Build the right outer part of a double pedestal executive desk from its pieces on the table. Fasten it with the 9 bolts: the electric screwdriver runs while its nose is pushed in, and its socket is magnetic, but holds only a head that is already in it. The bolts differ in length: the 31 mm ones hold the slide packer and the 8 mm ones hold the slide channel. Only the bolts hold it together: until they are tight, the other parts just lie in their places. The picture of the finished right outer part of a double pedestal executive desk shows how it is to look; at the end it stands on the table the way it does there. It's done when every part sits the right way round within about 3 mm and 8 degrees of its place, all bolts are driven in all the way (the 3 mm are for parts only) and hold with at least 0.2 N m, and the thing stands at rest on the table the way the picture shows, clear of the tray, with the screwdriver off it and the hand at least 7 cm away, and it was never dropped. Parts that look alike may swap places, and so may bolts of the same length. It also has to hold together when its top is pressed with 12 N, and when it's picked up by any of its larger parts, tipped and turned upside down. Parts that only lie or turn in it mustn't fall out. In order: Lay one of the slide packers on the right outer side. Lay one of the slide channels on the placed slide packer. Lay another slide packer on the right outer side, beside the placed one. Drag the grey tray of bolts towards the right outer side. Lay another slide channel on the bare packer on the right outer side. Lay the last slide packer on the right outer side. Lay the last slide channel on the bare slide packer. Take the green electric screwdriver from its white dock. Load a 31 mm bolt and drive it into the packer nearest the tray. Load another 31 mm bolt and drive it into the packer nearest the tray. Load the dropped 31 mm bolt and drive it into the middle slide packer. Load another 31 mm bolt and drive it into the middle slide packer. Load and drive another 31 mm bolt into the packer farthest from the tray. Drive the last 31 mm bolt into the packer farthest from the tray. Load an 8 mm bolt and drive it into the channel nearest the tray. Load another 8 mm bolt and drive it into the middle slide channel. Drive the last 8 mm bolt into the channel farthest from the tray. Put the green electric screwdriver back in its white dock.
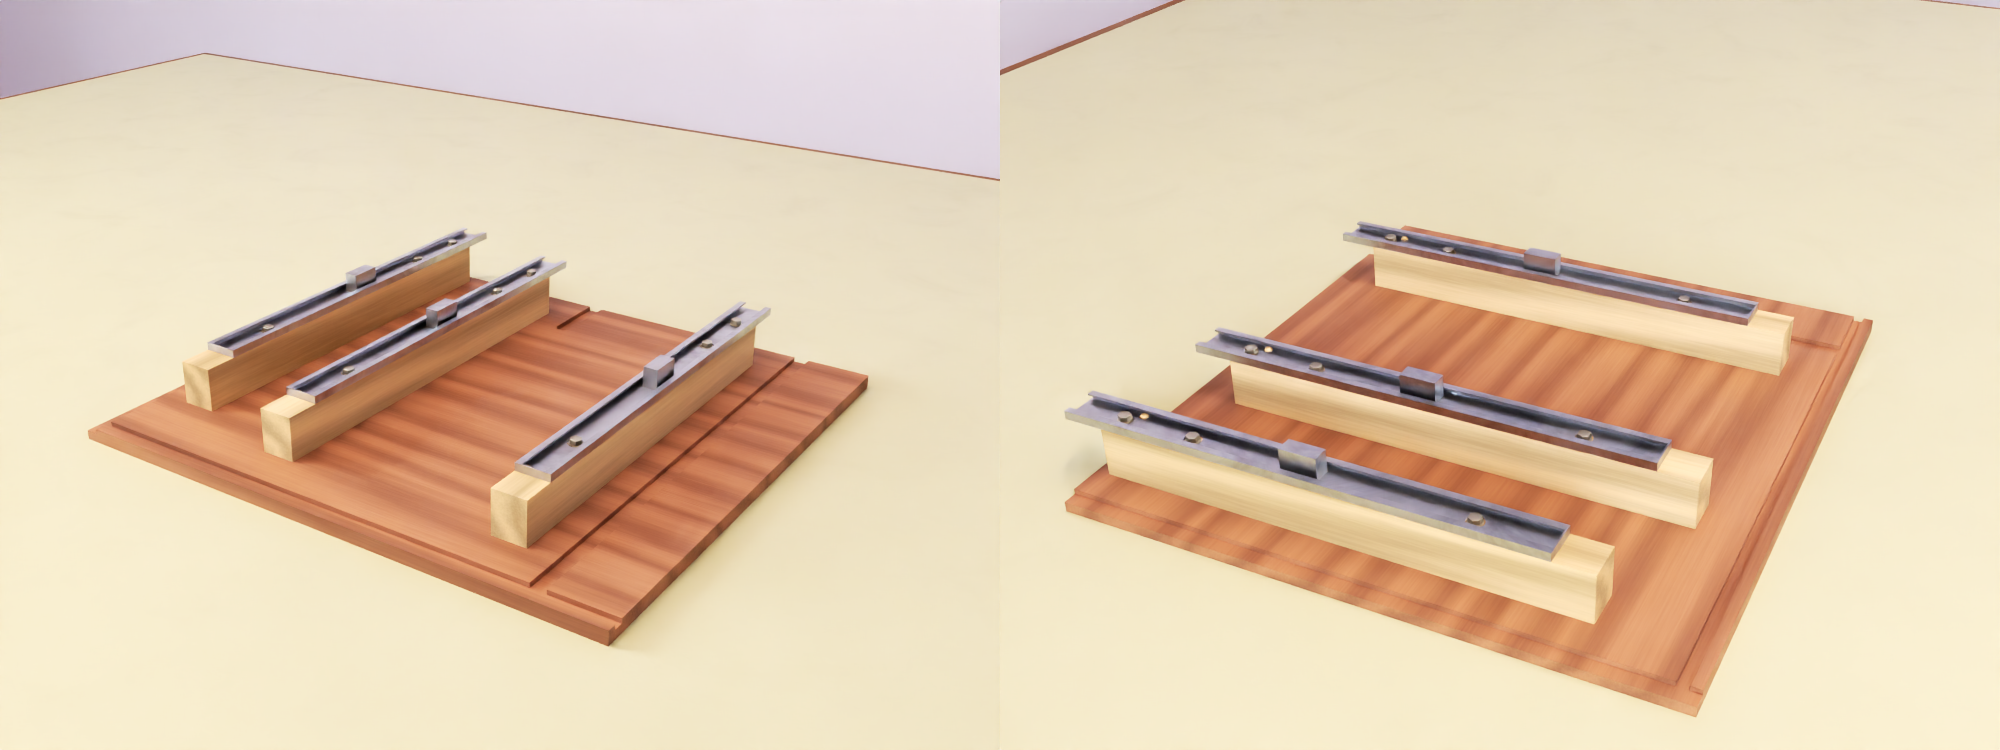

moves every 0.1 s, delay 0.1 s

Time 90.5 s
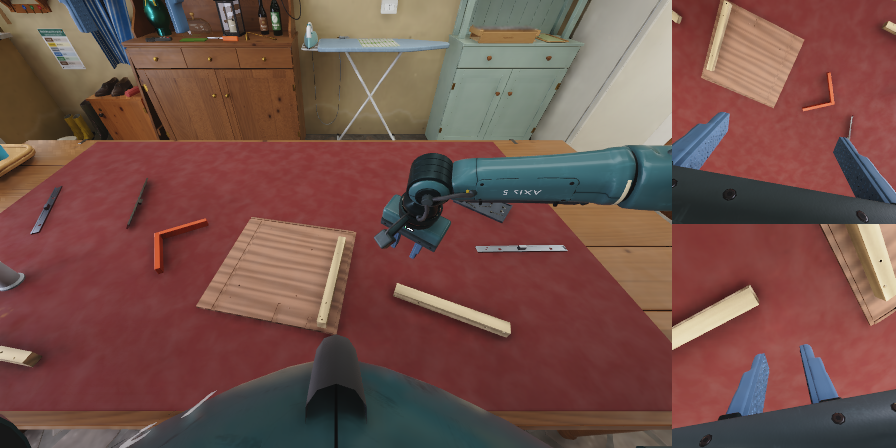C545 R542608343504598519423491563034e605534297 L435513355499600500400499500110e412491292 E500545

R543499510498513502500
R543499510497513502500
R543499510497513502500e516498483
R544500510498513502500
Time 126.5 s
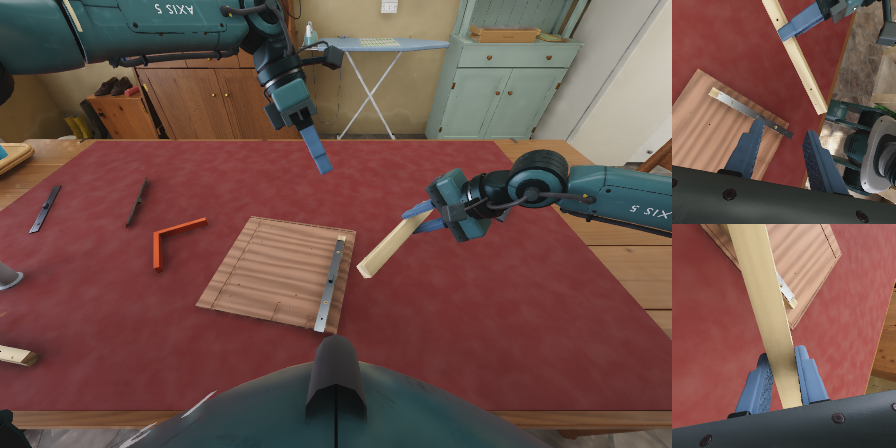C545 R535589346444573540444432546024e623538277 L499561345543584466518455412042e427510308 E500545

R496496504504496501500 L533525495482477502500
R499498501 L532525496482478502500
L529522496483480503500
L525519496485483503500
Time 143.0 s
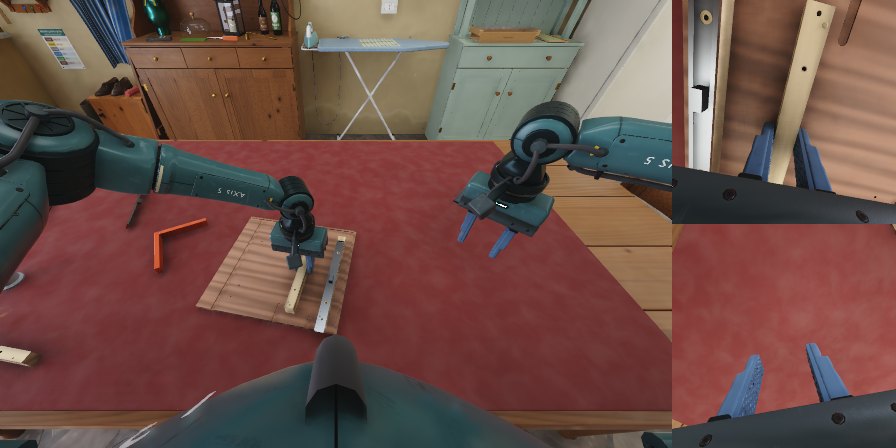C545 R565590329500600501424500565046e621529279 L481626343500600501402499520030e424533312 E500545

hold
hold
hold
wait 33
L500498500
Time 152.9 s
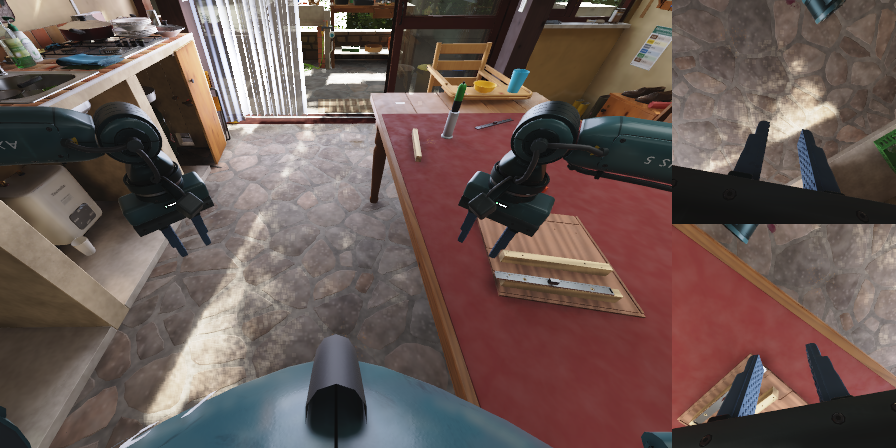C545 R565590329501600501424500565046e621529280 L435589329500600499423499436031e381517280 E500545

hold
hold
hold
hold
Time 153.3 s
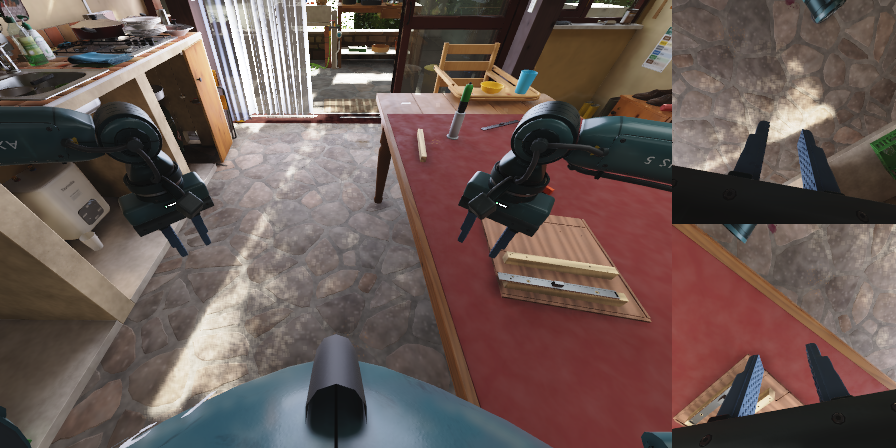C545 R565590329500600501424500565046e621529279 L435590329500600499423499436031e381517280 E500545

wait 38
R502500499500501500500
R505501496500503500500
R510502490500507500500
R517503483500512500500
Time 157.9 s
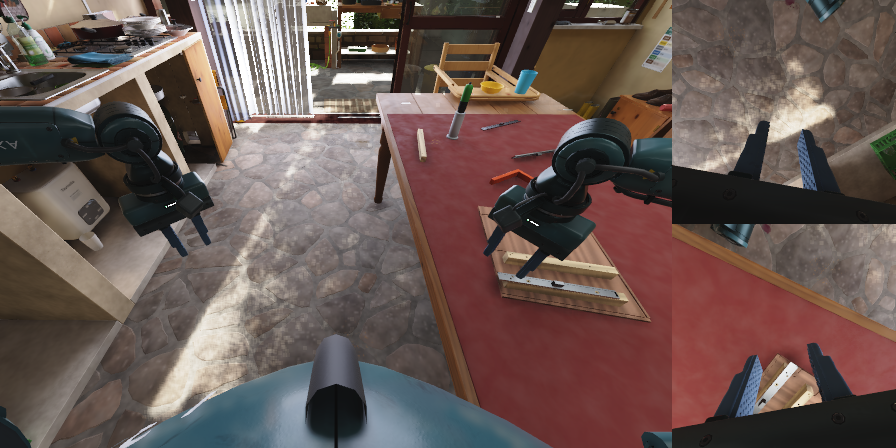C545 R578592317500600501448499585053e631533260 L435590329500600499423499436031e381517280 E500545

R533504469500524500536
R532504469500523500500
R533504469499523500533
R534504469499523500500
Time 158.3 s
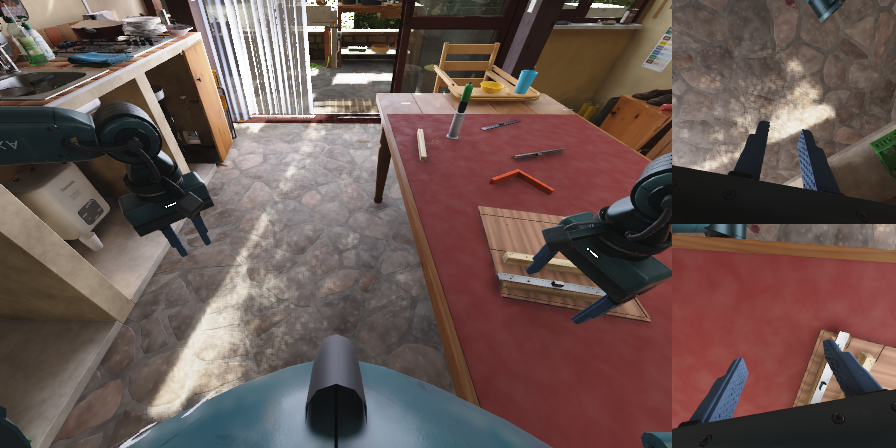C545 R592594303500600502482498598089e634538238 L435590329500600499423499436031e381517280 E500545

R534505469500524500517
R533506469500524500500e492513450
R533505469500524500500
R533505469500524500500
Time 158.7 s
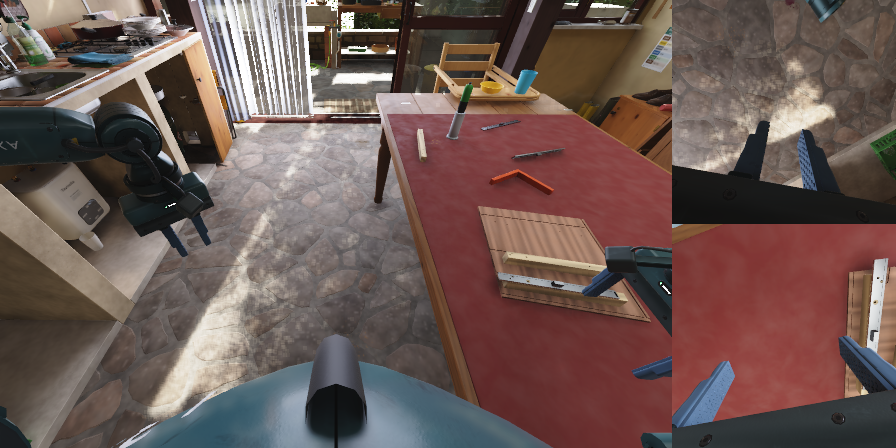C545 R607597289500600502519498598110e631544215 L435590329500600499423499436031e381517281 E500545

R534505467499524500500
R534505468499524500500
R534505468500524500500e482507466
R534505469500524499500
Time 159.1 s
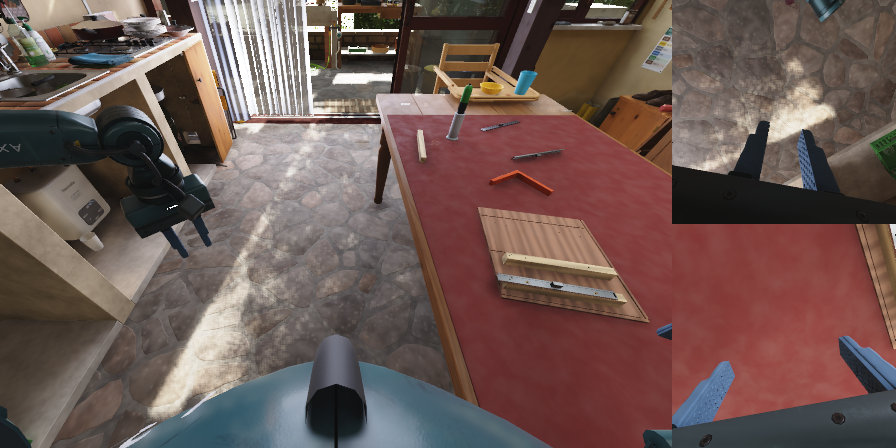C545 R622599275500600501553499585110e623547197 L435590329500600499423499436031e381518280 E500545

R534505469499524499500e483506475
R534505469500524500500
R534506468500524500500
R534506468499524500500e487503485
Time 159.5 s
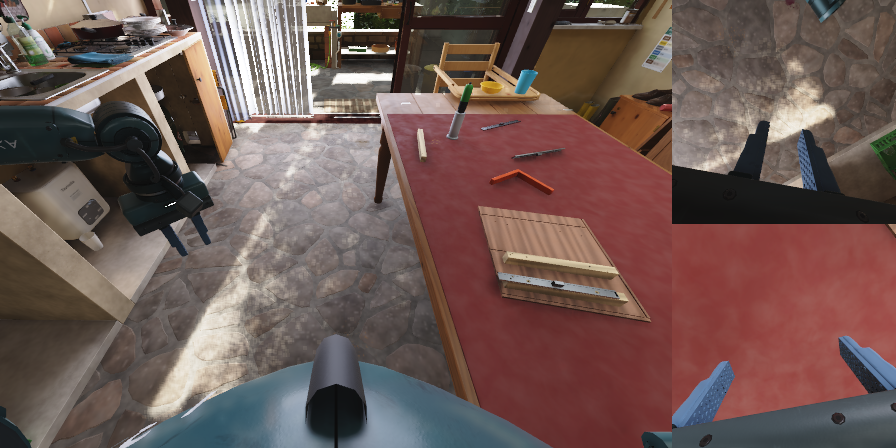C545 R638601260501600501581499559110e616548187 L435590329500600499423499436031e381517280 E500545

R534505469500524500500
R534506469500524499500
R533506469499523499500e493504493
R534507469500523500500
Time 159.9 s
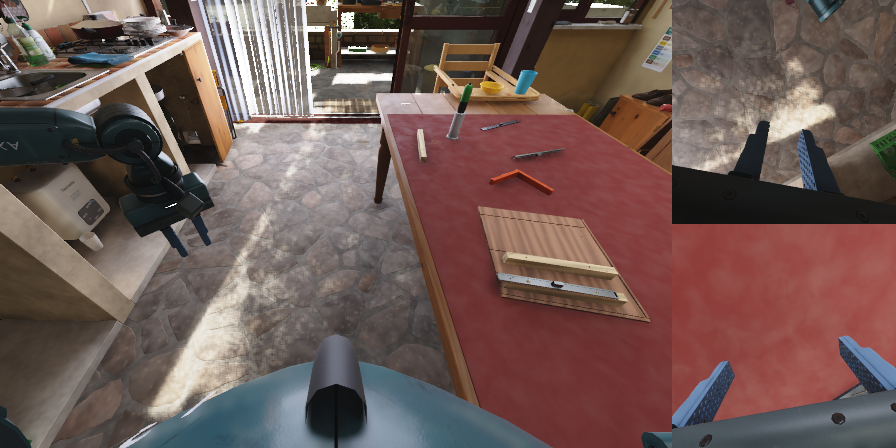C545 R653604246501600501597499526110e612549183 L435590329500600499423499436031e381517280 E500545

R534507469500524500500
R533508469500524500500e499503500
R533509470500524499500
R533510470499524499500
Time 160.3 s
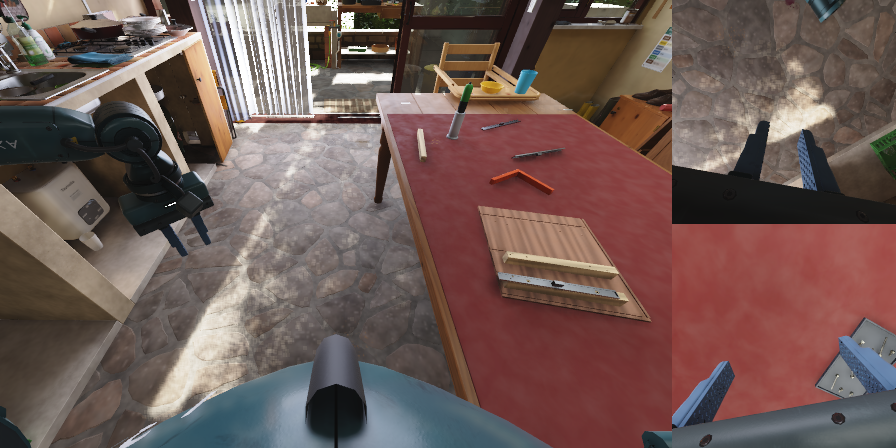C545 R668607232500600501599500489110e611551183 L435589329500600499423499436031e381517280 E500545

R533510469499523500500e507504508
R534510469500523500500
R532511471500523499500
R528514474499521499500
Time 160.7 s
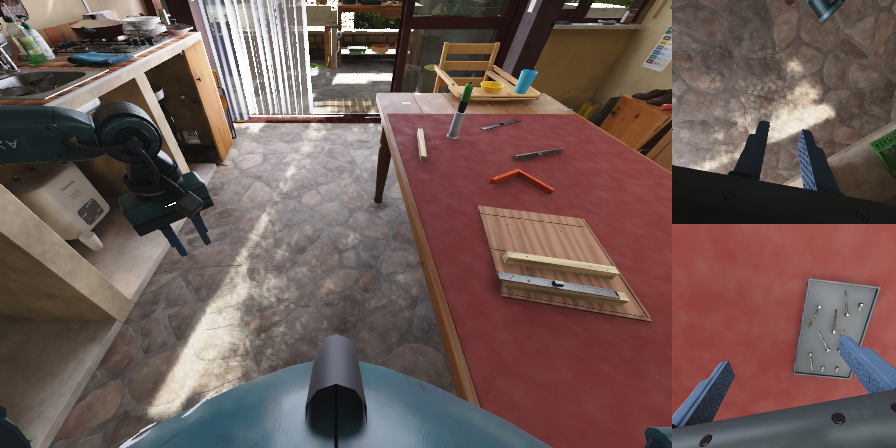C545 R682611218500600500589500454110e615551187 L435589329500600499423499436031e381517280 E500545

R523516479499517499500
R516515485500512499500
R511511492500507499500
R506508497499503499500
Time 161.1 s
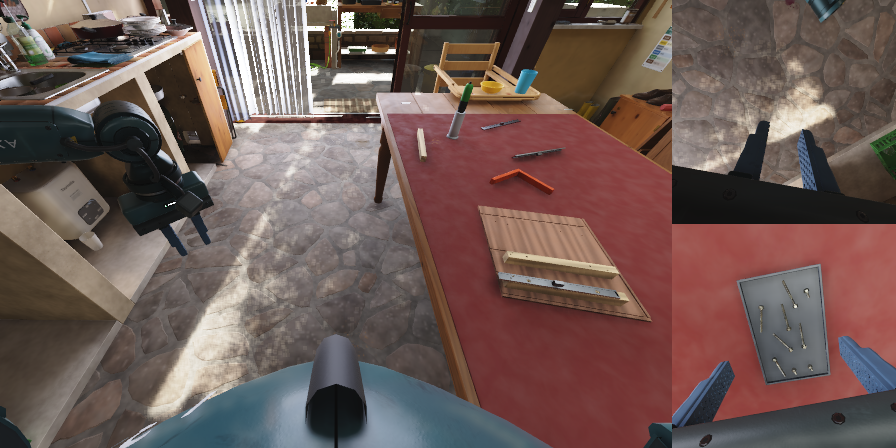C545 R691618209501600500575500434110e619553193 L435589329500600499423499436031e381517280 E500545

R502505499
R500502500500500500500
hold
hold
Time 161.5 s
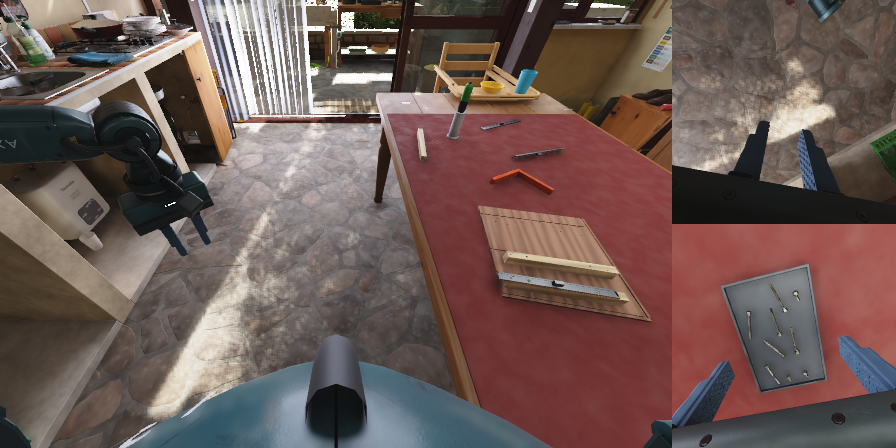C545 R692619209501600500574499433110e619554193 L435589329500600499423499436031e381517280 E500545

R500500500
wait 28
R500501500
R500504501
R501508502
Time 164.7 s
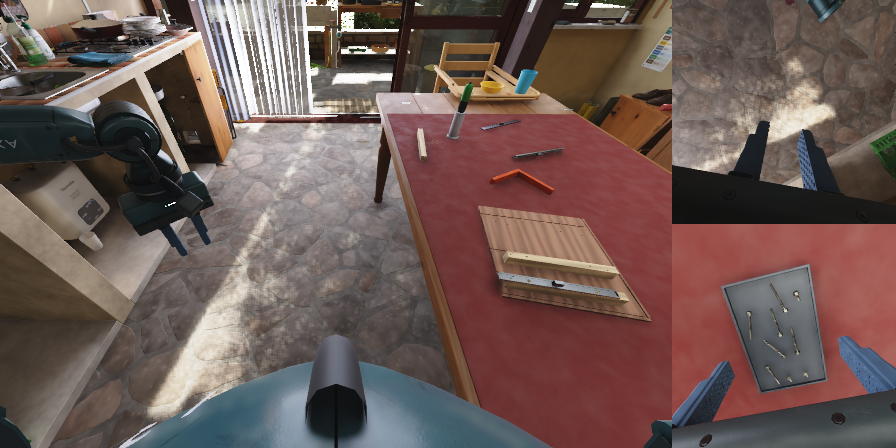C545 R692620209501600500574499433110e619554193 L435589329500600499423499436031e381517280 E500545

R502513503e502509507
R502516504
R501516504
R501513502
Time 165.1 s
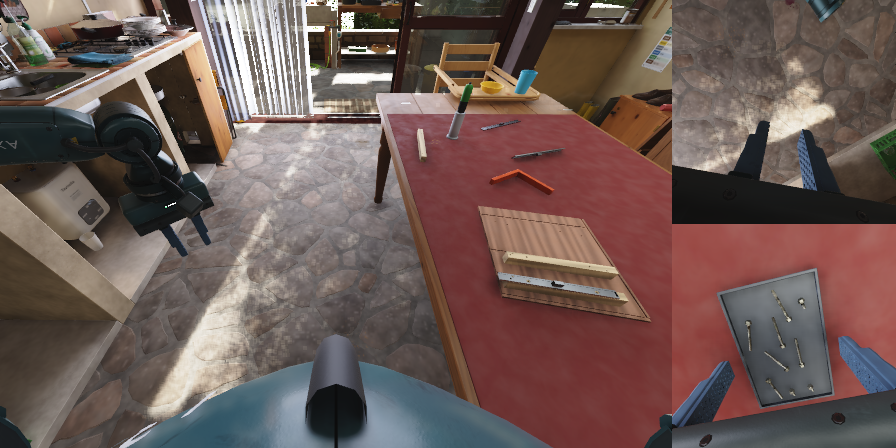C545 R692627210501600500574499433110e620558196 L435589329500600499423499436031e381517280 E500545

R500509501
R500506500
hold
hold
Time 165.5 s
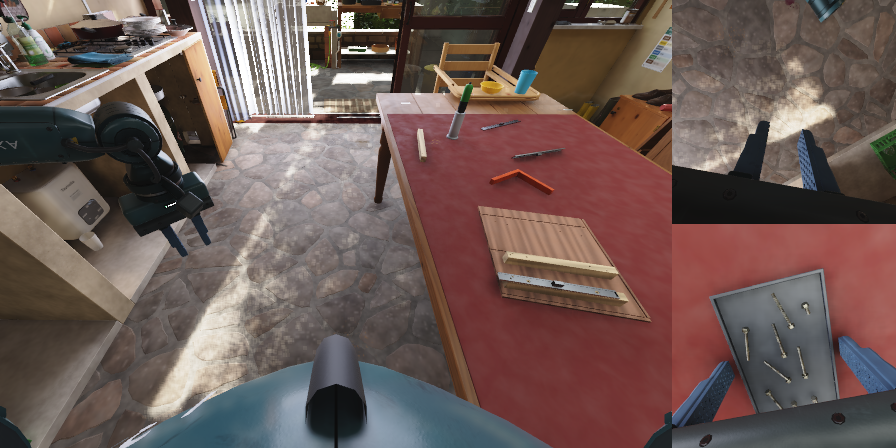C545 R692630211501600500574499433110e620559197 L435590329500600499423499436031e381517280 E500545

R500500500500500500460
R500500500500500500460
R500500500500500500460
R500500500500500500460
R500500501500500500460
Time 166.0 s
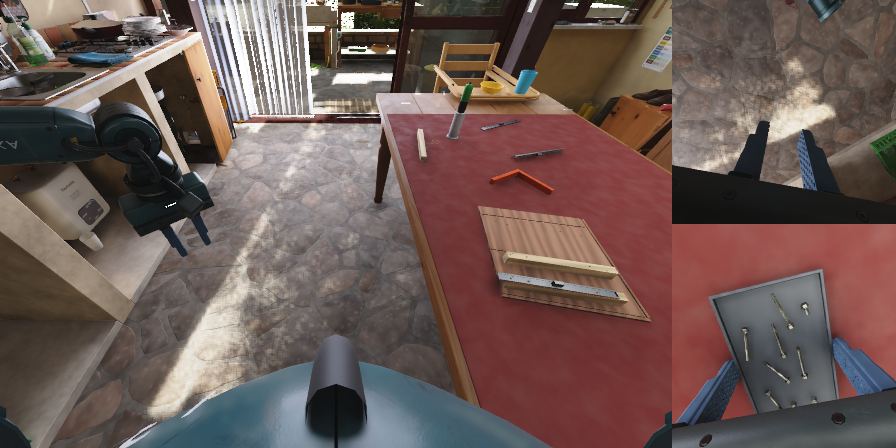C545 R693630211501600500574499433096e620559198 L435589329500600499423499436031e381517280 E500545

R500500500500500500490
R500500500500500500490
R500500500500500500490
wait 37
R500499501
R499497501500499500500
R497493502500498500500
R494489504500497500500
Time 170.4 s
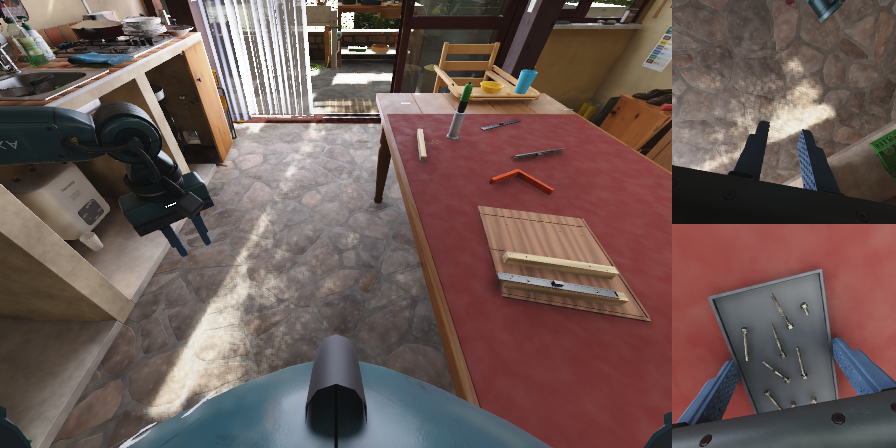C545 R692629211501600500575499434096e619558196 L435589329499600499423499436031e381517280 E500545

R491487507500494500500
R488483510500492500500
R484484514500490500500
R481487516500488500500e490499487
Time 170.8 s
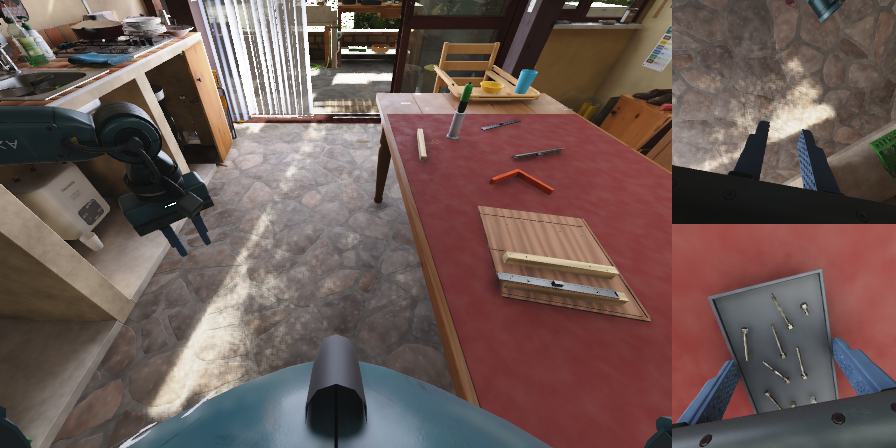C545 R687624216501600500583499444097e617556191 L435589329499600499423499436031e381517280 E500545

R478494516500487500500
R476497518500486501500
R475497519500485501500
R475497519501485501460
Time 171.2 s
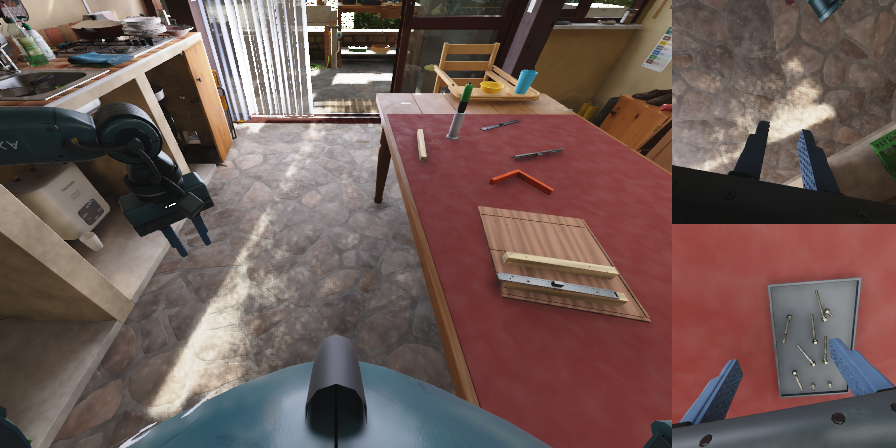C545 R677621224501600499593498463086e613555186 L435590329500600499423499436031e381517280 E500545

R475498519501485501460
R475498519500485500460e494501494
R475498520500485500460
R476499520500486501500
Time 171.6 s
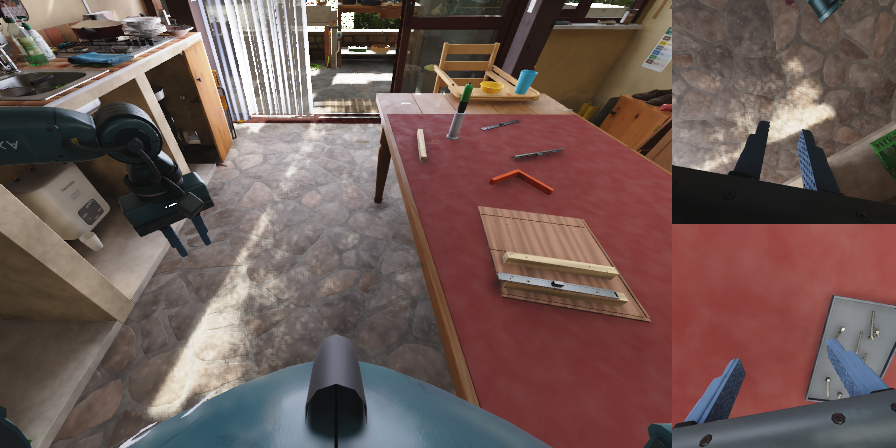C545 R666620232502600500599498485081e610555183 L435590329500600499423499436031e381517280 E500545

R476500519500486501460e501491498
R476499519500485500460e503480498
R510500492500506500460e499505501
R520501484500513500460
